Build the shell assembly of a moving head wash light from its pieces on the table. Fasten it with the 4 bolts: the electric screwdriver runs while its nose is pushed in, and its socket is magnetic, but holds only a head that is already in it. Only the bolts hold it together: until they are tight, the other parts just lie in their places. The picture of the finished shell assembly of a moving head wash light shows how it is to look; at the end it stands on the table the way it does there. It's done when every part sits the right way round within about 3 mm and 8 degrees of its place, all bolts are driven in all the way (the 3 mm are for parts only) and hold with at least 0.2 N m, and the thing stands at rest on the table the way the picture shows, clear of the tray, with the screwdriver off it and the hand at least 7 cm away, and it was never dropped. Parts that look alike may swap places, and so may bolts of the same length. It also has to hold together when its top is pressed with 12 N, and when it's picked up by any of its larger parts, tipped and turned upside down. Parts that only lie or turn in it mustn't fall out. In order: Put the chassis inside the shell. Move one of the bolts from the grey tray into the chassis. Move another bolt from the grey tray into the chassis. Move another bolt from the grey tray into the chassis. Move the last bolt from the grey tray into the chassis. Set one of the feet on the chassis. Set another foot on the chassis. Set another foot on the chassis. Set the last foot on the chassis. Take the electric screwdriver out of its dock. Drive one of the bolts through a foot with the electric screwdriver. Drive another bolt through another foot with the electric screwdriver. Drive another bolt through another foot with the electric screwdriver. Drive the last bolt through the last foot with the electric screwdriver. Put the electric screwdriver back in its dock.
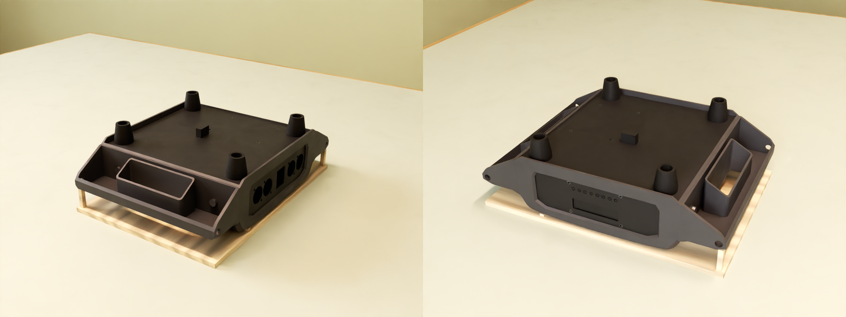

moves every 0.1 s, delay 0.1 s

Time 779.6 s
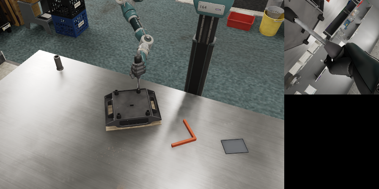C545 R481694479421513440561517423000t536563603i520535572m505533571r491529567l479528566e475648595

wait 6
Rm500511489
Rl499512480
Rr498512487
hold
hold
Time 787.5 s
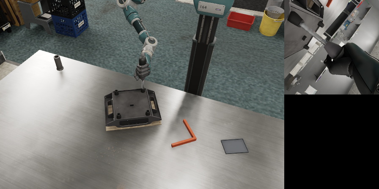C545 R487698480421514440561517423000t536563603i520534572m506533571r491529567l479528566e477653595

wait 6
R501501500
R501502500
R501503500
R501503499
R500503499
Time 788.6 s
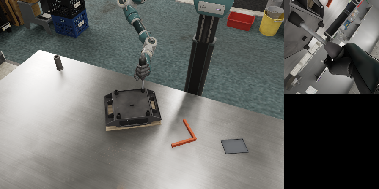C545 R487699480421514440561517423000t536563603i519534572m505533571r491529567l479528566e477653595

R499502499
R500502499i501509484
R501502499r499513488
R502502499
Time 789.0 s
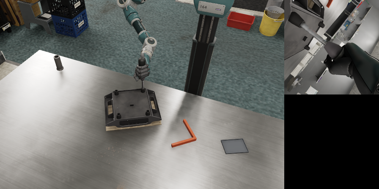C545 R487699480421515440562517423000t536563603i519534572m505533571r491529567l479528566e477653594

R503502500
hold
R502502501
R501502502
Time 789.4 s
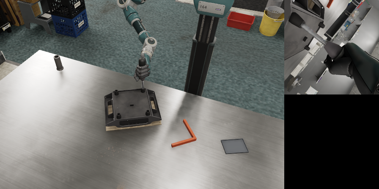C545 R487699480421515440562517423000t536563603i519534572m505533571r491529567l479528566e477653594

R500502502
hold
R500503501
hold
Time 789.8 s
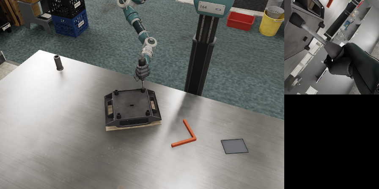C545 R487699480421515440562517423000t536563603i519534572m505533571r491529567l479528566e477653595

R501503500l499512479
R502503500
Ri502509484
R502502500
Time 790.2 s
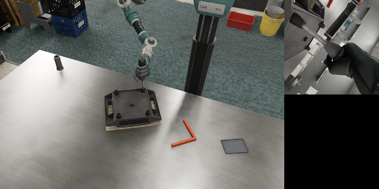C545 R487700480421515440562516423000t536563603i519534572m505533571r491529567l479528566e477653595

hold
R502503500
hold
hold
